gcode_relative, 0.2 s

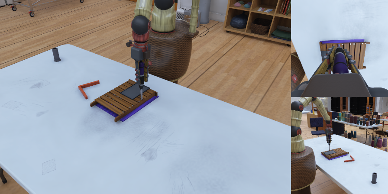R 553 217 170, 2 1 -100, 100 -6 2, 29. Base. Camera 1415 891 828, -65 -49 -58, -60 80 0

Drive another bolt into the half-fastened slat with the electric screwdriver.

G91 G1 X0.0 Y0.0 Z-0.4 A0.0 B0.0 C0.0 S0.0
